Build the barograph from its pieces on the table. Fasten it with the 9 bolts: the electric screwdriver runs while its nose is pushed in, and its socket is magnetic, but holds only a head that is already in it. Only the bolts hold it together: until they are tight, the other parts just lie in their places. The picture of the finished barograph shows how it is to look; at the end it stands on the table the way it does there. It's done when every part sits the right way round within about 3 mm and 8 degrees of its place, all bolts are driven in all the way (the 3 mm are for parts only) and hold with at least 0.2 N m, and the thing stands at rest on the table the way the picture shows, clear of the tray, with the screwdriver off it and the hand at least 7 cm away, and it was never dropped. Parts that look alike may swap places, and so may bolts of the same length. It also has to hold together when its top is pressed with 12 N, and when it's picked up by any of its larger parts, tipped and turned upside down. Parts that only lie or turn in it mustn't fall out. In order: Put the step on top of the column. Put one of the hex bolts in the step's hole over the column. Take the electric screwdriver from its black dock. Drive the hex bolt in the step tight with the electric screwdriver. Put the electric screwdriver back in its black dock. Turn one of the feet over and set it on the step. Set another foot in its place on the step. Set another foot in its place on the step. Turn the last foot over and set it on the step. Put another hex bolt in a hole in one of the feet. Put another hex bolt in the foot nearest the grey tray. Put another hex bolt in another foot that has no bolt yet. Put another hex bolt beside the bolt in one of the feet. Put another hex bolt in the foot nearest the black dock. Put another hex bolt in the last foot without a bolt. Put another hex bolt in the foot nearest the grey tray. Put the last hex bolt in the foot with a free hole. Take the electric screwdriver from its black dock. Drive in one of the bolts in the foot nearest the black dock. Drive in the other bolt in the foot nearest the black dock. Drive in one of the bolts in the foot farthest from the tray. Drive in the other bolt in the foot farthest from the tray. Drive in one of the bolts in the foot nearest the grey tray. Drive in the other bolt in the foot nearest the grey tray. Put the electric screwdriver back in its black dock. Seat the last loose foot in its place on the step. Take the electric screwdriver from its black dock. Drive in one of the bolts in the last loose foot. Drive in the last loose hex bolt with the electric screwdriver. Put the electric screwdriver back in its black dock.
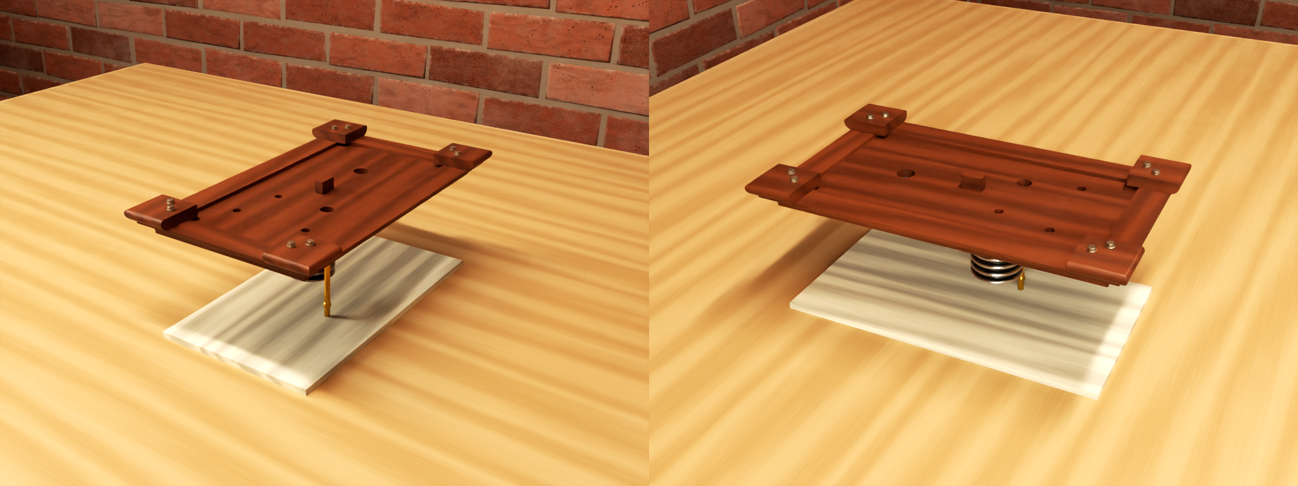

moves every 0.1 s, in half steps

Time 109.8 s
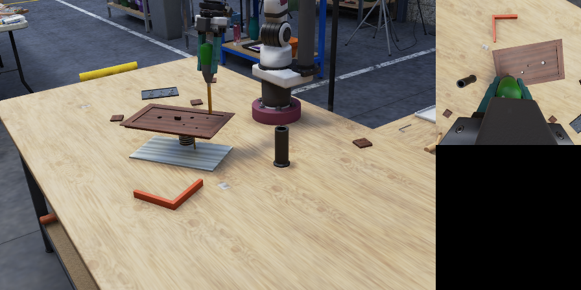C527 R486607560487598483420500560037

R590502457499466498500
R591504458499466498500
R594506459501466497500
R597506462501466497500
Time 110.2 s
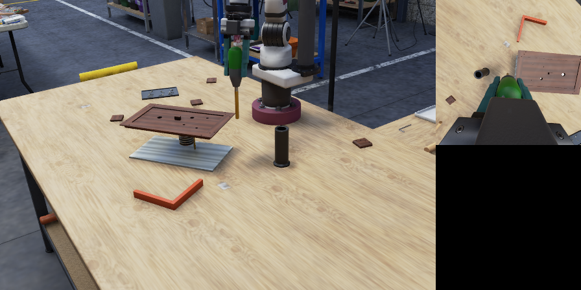C527 R506608551491598481408499538037

R597506466498466496500
R597504471498468496500
R594504477501470497500
R579504483501474497500
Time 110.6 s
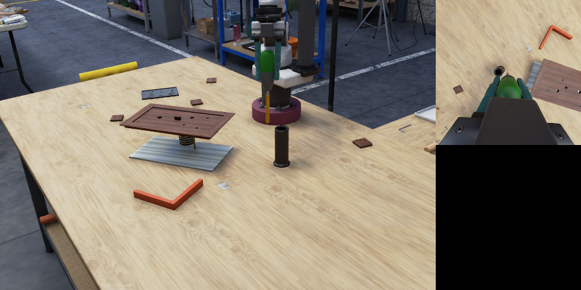C527 R524609545496598480402499518037

R552508487498482496500
R529508490498490496500
R512504496499494498500
R502500499500498500500
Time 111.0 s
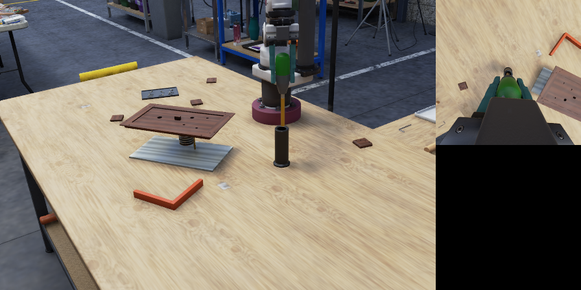C527 R534611542500598479400501506037

hold
hold
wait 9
R501500502
R499510503
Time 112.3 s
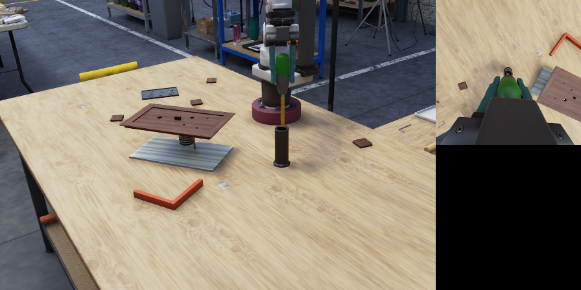C527 R534611542499598479400501506037

R495526503
R495546503
R499560503
R503566501
